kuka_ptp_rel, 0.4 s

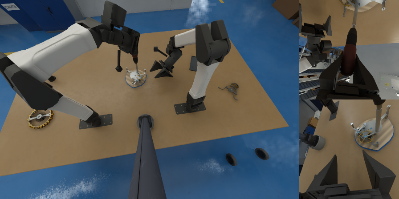R joints 11 19 113 70 41 84, 292 -96 96, -38 70 -61, 92 25 -29, 75. L joints 44 0 95 37 91 1, 362 6 214, 55 -51 -66, 68 73 0, 34. Camera -103 -9 621, 38 -6 -92, -15 -99 0

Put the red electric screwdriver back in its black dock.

L: PTP_REL {A1 0.00, A2 -0.01, A3 -0.55, A4 0.25, A5 -0.10, A6 -0.17}
L: GRIP(24.4)
